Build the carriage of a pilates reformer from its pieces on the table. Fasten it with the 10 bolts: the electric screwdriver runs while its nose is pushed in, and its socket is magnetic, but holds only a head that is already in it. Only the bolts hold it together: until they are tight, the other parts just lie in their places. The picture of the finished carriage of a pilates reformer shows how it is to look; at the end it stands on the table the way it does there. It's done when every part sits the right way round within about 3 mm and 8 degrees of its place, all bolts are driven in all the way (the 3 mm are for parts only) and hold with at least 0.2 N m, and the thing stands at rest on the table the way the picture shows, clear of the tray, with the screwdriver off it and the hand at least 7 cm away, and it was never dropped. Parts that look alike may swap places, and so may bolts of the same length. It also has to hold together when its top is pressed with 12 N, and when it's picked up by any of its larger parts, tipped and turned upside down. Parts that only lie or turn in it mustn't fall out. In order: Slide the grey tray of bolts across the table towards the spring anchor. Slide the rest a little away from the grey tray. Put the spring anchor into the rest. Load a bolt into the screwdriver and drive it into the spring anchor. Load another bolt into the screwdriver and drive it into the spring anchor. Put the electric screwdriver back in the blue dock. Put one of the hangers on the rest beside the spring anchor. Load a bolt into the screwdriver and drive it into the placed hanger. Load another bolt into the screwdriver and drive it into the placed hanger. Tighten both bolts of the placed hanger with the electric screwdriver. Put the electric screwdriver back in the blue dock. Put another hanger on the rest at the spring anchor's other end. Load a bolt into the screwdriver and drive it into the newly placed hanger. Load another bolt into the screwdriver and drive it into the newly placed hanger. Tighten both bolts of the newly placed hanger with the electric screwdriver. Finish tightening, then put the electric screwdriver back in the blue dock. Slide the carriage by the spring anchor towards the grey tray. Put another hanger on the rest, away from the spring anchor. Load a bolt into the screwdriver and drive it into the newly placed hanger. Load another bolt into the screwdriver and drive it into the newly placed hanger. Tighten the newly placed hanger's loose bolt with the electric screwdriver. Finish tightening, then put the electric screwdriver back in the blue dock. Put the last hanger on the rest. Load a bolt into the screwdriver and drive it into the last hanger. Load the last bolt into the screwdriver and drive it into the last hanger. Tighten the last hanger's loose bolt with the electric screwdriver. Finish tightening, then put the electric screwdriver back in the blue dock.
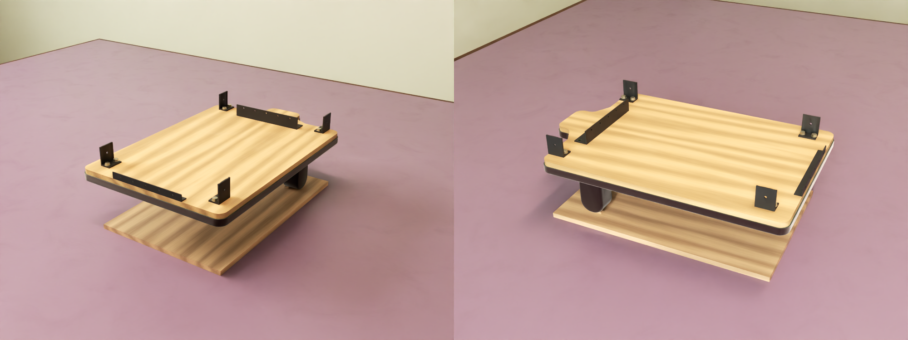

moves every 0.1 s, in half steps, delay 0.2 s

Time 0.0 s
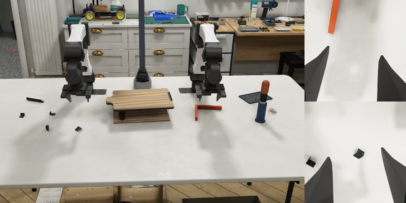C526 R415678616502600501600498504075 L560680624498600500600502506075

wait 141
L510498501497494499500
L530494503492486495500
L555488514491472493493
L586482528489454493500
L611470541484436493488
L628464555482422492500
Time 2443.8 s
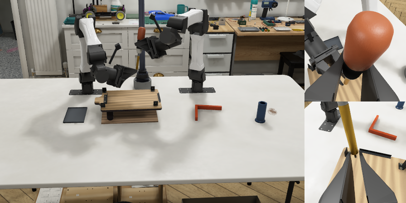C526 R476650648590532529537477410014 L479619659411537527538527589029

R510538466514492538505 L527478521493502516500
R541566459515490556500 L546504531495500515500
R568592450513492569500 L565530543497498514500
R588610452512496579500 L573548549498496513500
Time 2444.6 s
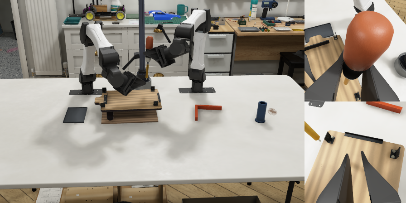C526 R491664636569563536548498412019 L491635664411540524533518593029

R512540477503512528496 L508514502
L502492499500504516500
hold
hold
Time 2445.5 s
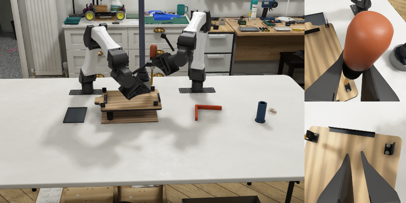C526 R494669633560573532542505410018 L493642665412540526533514593029

hold
hold
hold
hold
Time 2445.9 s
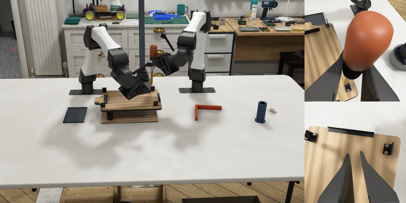C526 R494669633560573532542505410017 L493642665412540526533514593029

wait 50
R502516508504496502500 L498482497503500512500
R501518521504488495500 L497484495502500508500
R498518532498474489500 L497484495503500505500
R493518544489460481500
R489516553481446472500 L497486495505498504500
R485518558474436464500
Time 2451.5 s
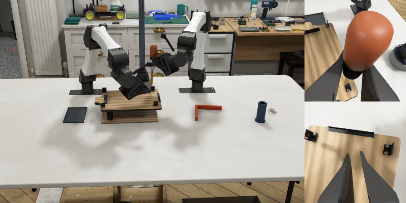C526 R494669634560573533546502411017 L493643665412540525533514593029

R482518560468430458500 L495492491507498503500
R478518562465426456500 L495498487509498504500
R475520559463426452500 L494506485513498502500
R474520557459424450500 L493510481514498501500
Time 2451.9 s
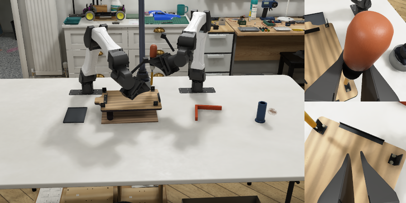C526 R492669639562569537565481427017 L493643665412540526533513594029

R474522555458426448500 L493510481513500502500
R474524550458426446500 L493506483511500503500
R476526547457428444500 L494502485509500504500
R478528541456430442500 L496496489507500503500
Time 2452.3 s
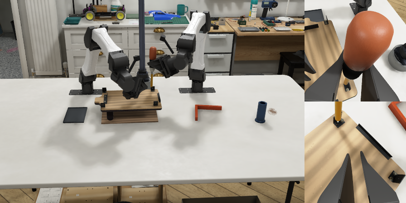C526 R489670644563566542577457453017 L493646664413541527533508594029

R479530538456432442500 L497492490
R480530533455432440500
R482532529456436442500
R485532525460442445500
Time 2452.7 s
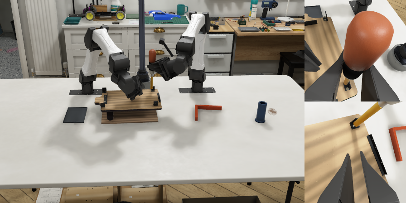C526 R486672647565561546572432489017 L492648663413541529533504594029

R490528522467452452500
R493524520477462460500
R497520518486472473500
hold
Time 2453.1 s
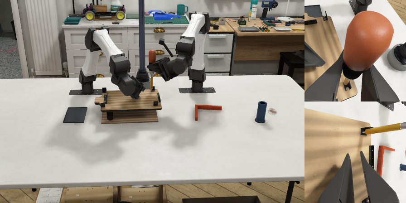C526 R483674649566556550552418523017 L492648662413541529533504594029

hold
hold
R502512515
hold
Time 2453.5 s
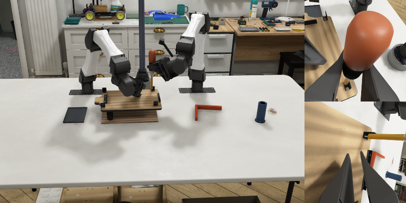C526 R482676650566554552540416536017 L492648662413541529533504594029

hold
hold
hold
hold
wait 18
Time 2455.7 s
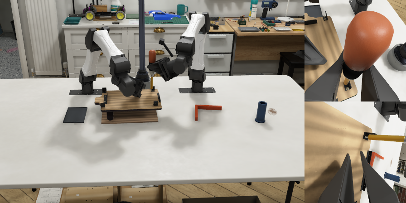C526 R482676650566554552539416537017 L492648662413541529533504594029

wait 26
L497484495
L498478497503500510500
L498472497505500513500
L498470497
L496470498506500515500
L496468498
L495468496508500514500
hold
L495470496
hold
hold
L494470494
hold
hold
hold
hold
hold
hold
hold
hold
hold
hold
hold
hold
hold
hold
L497470495
hold
hold
hold
L495470496
hold
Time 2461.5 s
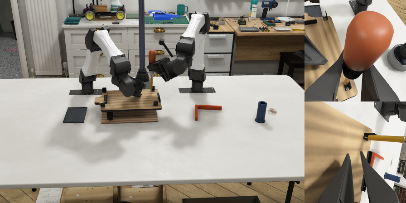C526 R482676650566554552539416537017 L492648662413540529533503594029

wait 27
L497466499503500512500
L500460504498500513500
L501458506497500514500
L500458507
L500456507
L501456509495500515500
L501454509
L501452509
L502452511494500513500
hold
L502454508
hold
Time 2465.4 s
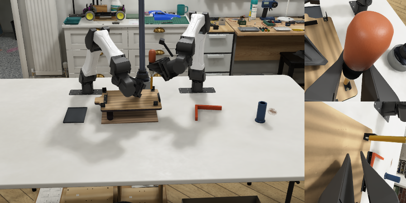C526 R482676650566553553539416536017 L492647662413540529533504594029

hold
L500456507498498513500
hold
hold
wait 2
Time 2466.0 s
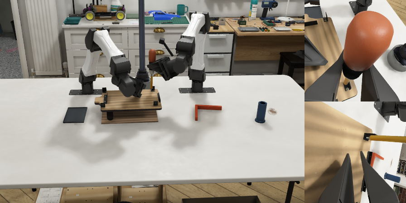C526 R482676650566553553539416536017 L492647663413540528533504594029

hold
hold
hold
hold
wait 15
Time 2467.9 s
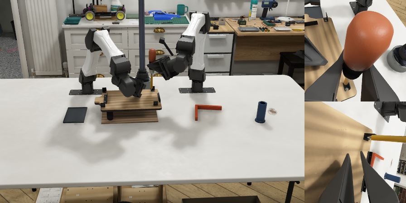C526 R482676650566553553539416536017 L492646663413540528532504595029

hold
hold
hold
hold
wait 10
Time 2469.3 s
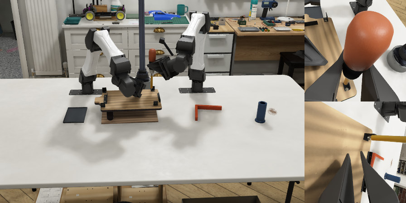C526 R482676650566553553539416536017 L492646663413540528532504595029

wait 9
L500464504
L499472503498502513500
L497478499
L497478499
hold
hold
L496478498
L495484496500502512500
L494488494502502511500
L495492491
L494494490503502510500
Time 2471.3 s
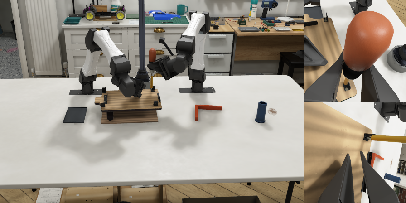C526 R482676650566553553539416536017 L492647663413540528532504595029

L495492491
L496490493502502511500
hold
hold
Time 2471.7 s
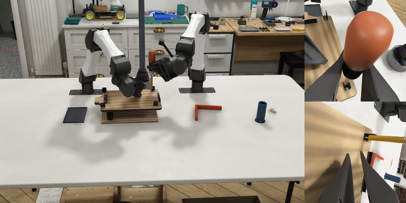C526 R482676650566553553539416536017 L492649662413540529533501595029

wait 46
R501502506506500499500
R499486494499506503500 L497476499498502513500
R498466480495516508500 L498470501495502512500
R501452478503528517500
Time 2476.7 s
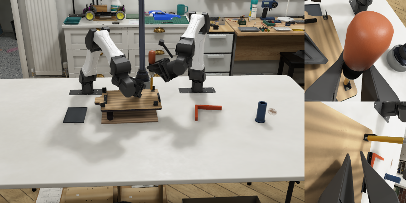C526 R482676650566553553539416536017 L492649662413540529533501594029

R504440479512540528500 L498470501
R508428479521552536500
R512422477529562541500
R516426472535568544500 L497476499500502512500
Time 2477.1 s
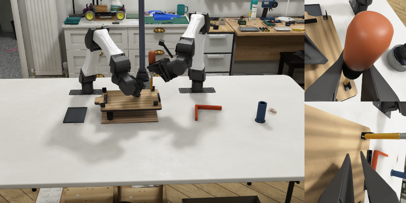C526 R482673650566556550549417527017 L492649662413540529533502594029

R519434470539572547500 L495480496502500511500
R522442466542574547500 L494484494503500510500
R523456461545576548500 L494486494
R526480454551576551500 L496486493505500509500
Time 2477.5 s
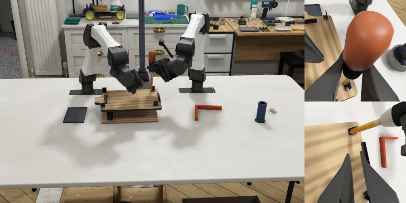C526 R485665648567561542570429492017 L492649662413540530533502594029

R527504447555578553500 L495488491
R526512443556578551500 L495490491
R523520437556578551500 L496490493504500507500
R523528433556578551500 L497490495
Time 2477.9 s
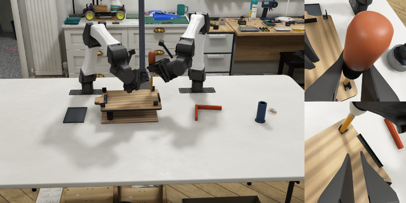C526 R488663645565566538575453454017 L492649662414540530533500594029

R520536432555578549500 L497488495
R520542432554574547500 L499480498501500509500
R515544435547568544500 L498472501500500512500
R512540442538558536500
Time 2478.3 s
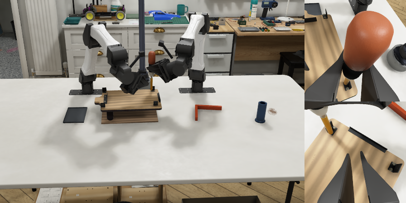C526 R491665640562570535565479426017 L492650662414540530533500594029

R507534449528546528500 L498472501
R503526459
R501520467510522513500
hold
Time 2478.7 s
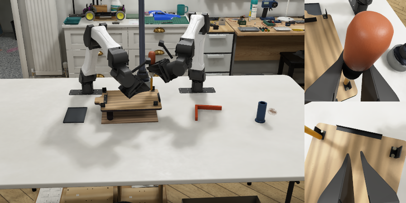C526 R492668635560573534545504411017 L492649662414540530533500594029

hold
hold
hold
R499518479
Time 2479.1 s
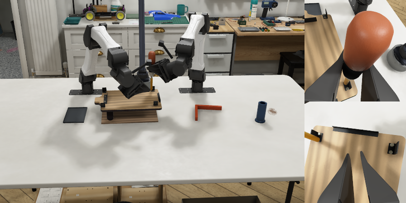C526 R493669634560573533542507409017 L492649662414540530533500594029

hold
hold
R499518479
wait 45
L498474501
L499486498501500506500
L500502496503500501500
L501518495503500493500
L503534493502500487500
L504548495503500482500
L506562494505500476500
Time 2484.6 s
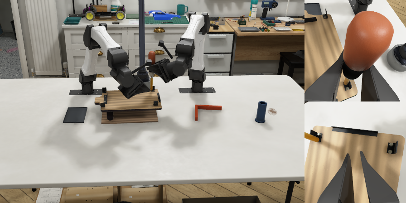C526 R493669634560573533541507409017 L492650661414541530533500595029

L508570493505500474500
L508574493504500472500
L508572493504500472500
L509570495
